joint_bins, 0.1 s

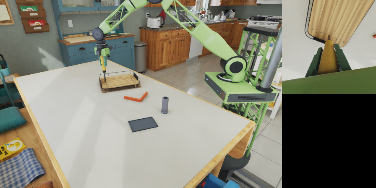R joints 12 48 80 0 52 115, 974 -190 176, 0 -1 -100, -81 59 -1, 34. Torso joints 618. Base. Camera 730 1107 600, -3 -88 -47, -100 4 -1

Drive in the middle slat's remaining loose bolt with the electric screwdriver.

128 128 128 128 128 128 1 128 128 128 128
